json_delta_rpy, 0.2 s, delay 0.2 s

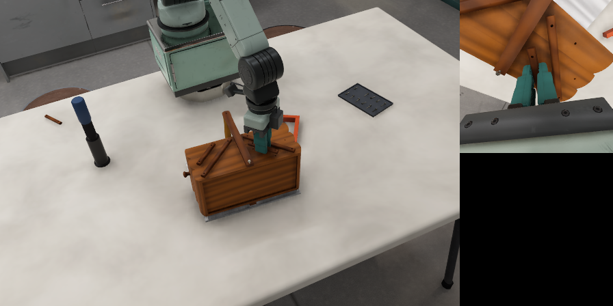R 540 -19 177, -1 0 -100, -64 77 1, 11. Camera 1240 -337 920, -67 22 -70, 39 92 -8

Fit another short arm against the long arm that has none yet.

{"arm": {"position": {"x": 0.0, "y": 0.1, "z": -2.1}, "grip": 0.00}}
